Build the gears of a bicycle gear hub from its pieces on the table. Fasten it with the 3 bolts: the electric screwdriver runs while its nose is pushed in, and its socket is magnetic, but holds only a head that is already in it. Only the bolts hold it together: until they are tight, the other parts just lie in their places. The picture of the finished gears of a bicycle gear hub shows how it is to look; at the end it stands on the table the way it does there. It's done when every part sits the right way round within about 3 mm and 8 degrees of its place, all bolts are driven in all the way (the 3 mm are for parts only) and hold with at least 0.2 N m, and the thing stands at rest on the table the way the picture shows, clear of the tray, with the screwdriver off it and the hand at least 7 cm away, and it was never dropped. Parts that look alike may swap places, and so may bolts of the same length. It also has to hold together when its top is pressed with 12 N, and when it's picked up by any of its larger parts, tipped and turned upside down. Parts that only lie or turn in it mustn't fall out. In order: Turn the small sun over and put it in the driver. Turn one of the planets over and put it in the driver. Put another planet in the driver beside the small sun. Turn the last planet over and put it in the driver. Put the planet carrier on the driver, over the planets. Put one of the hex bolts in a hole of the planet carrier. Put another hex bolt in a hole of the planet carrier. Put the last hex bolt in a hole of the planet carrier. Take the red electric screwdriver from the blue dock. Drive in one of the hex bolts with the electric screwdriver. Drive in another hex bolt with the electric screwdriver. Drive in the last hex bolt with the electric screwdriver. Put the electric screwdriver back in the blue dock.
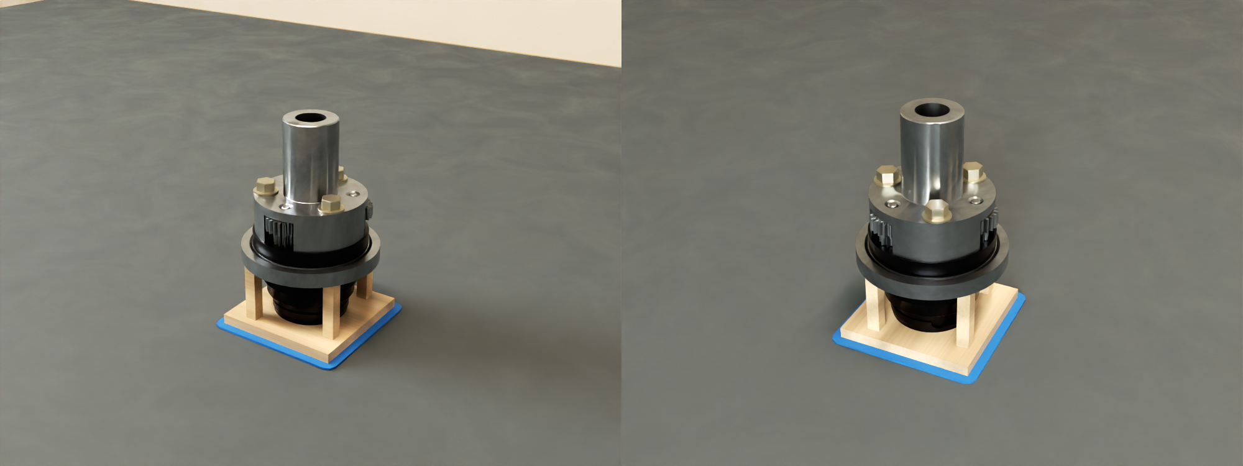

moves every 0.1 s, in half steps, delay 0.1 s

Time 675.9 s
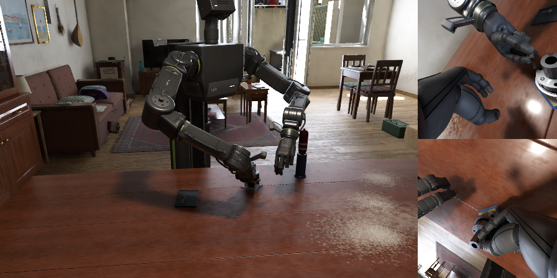C520 R538622513526505596512599492001t512531605i520545606m505545605r492535552l482533547e458563493 L564622507500600500542500591030t512482604i520439605m505439605r492466555l482467550e596572599

R492504514498502476500
R495502509499502484500
R499502506498500490500
hold
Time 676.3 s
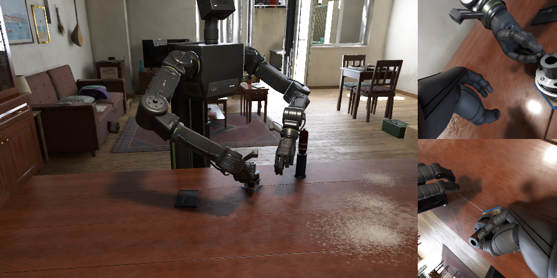C520 R537623515529502596526596490001t512531605i520545606m505545605r492535552l482533547e453564495 L564623507500600500541500591030t512482604i520439605m505439605r492466555l482467550e596572599

R501500504500500498500
hold
hold
hold
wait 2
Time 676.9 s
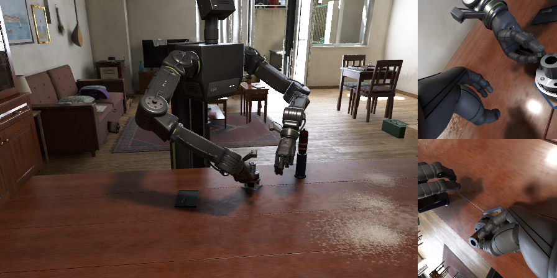C520 R537623515529502596528596490001t512531605i520545606m505545605r492535552l482533547e453564495 L564623507500600500541500591030t512482604i520439605m505439605r492466555l482467550e596572599

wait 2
R498500502
R498502502
hold
R498502502
R498502500
hold
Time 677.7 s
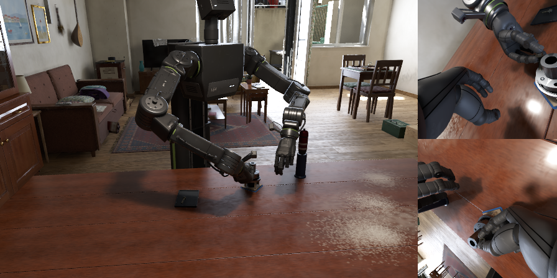C520 R537623515529502596528596490001t512531605i520545606m505545605r492535552l482533547e453564495 L564623507500600500541500591030t512482604i520439605m505439605r492466555l482467550e596572599

R496500501
hold
R496500503
R496500503
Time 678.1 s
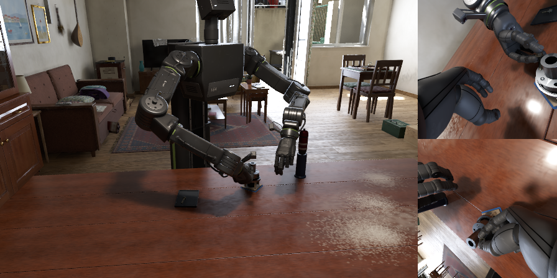C520 R536624515529502596528596490001t512531605i520545606m505545605r492535552l482533547e453564495 L564623507500600500541500591030t512482604i520439605m505439605r492466555l482467550e596572599

R498498502500500502500
R500498502499500506500
R500498502499500508500
R503498504500500510500
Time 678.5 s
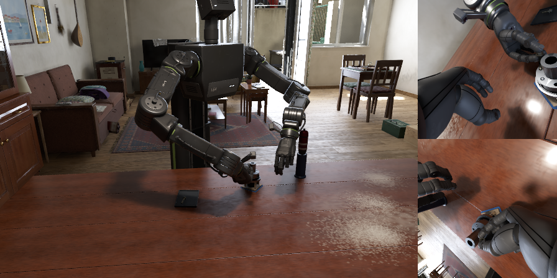C520 R536624514529502596527596490001t512532605i521545606m505545605r492535552l482533547e452564495 L564623507500600500541500591030t512482604i520439605m505439605r492466555l482467550e596572599

R503498504498500512500
R504496501499500516500
R504494501497498519500
R505494503497498521500
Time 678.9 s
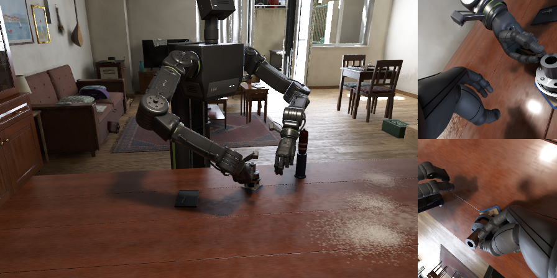C520 R536624515529504596520597490001t512532605i521545606m505545605r492535552l482533547e454563494 L564623507500600500541500591030t512482604i520439605m505439605r492466555l482467550e596572599

R507496503497498521500
R509496503497498521500
R509496503498498523500
R507496505498498525500
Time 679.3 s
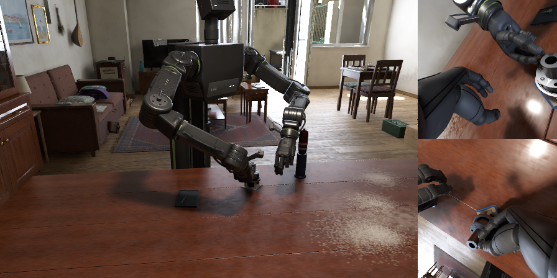C520 R537624514527509596509599489001t512532605i521545606m505545605r492535552l482533547e457562493 L564623507500600500541500591030t512482604i520439605m505439605r492466555l482467550e596572599

R507496505498498527500
R509496505498498527500
R507498503497500521500
R504498501498500512500
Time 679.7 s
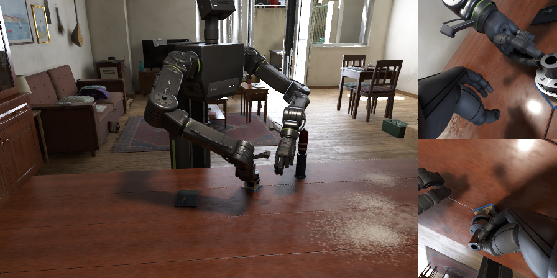C520 R538623515524513596495599488001t512532605i521545606m505545605r492535552l482533547e461561492 L564623507500600500541500591030t512482604i520439605m505439605r492466555l482467550e596572599

R502500502
hold
hold
hold
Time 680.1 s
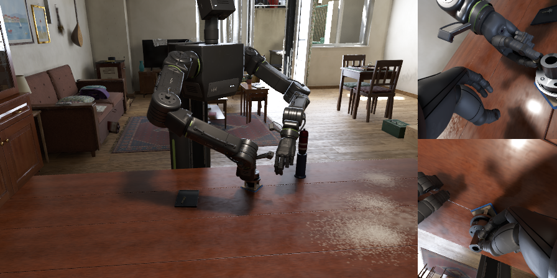C520 R539624515524515596490599488001t512532605i521545606m505545605r492535552l482533547e463561492 L564623507500600500541500591030t512482604i520439605m505439605r492466555l482467550e596572599

hold
hold
hold
hold
hold
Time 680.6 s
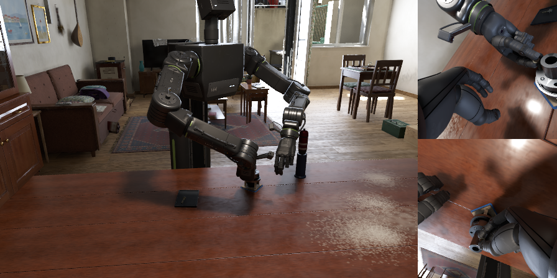C520 R539624515523515596490599488001t512532605i521545606m505545605r492535552l482533547e463561492 L564623507500600500541500591030t512482604i520439605m505439605r492466555l482467550e596572599

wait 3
R499500504
hold
R499502504
R501504504
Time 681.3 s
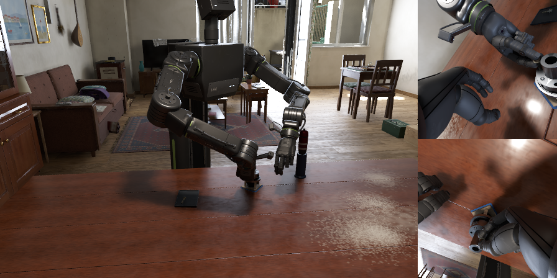C520 R539624515523515596490599488001t512532605i521545606m505545605r492535552l482533547e463561492 L564623507500600500541500591030t512482604i520439605m505439605r492466555l482467550e596572599

R501506504
R501506504
R501506504
R501508504
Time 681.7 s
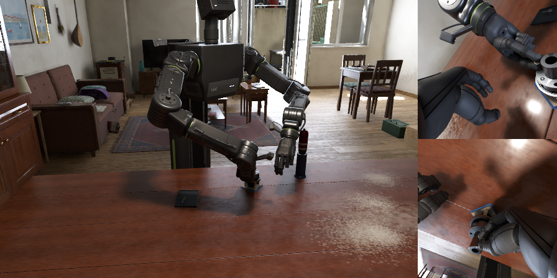C520 R539625515523515596490599488001t512532605i521545606m505545605r492535552l482533547e464561492 L564623507500600500541500591030t512482604i520439605m505439605r492466555l482467550e596572599

hold
R500504502
hold
hold
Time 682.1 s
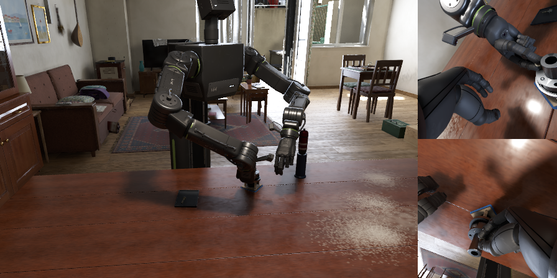C520 R539626515523515596490599488001t512532605i521545606m505545605r492535552l482533547e464562492 L564623507500600500541500591030t512482604i520439605m505439605r492466555l482467550e596572599

hold
hold
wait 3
Rt500502500i499498500m500499500
Rt500501500i500499500m500499500
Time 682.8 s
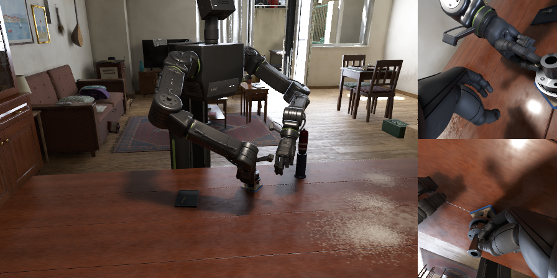C520 R539626515523515596490599488001t512531605i521545606m505545605r492535552l482533547e464562492 L564623507500600500541500591030t512482604i520439605m505439605r492466555l482467550e596572599

Rt500499500i500501500m500501500
Rt500499500i500502500m500502500
Rt500498500i500503500m500503500
hold
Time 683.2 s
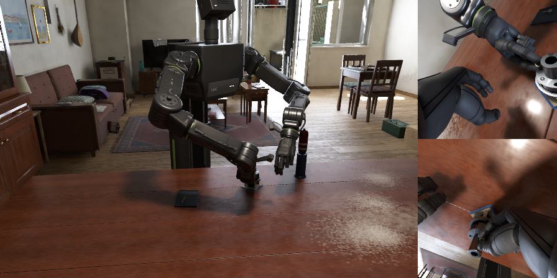C520 R539626515523515596490599488005t512530605i520547606m505547605r492535552l482533547e464562492 L564623507500600500541500591030t512482604i520439605m505439605r492466555l482467550e596572599

Rt500499500
hold
hold
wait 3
R498498500
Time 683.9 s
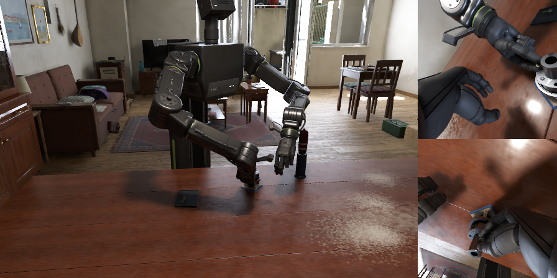C520 R539626515523515596490599488007t512529605i521548606m505548606r492535552l482533547e464562492 L564623507500600500541500591030t512482604i520439605m505439605r492466555l482467550e596572599

R498498498
R497496494
R497496492i500501500m500501500
R496496490r500500501l500500501
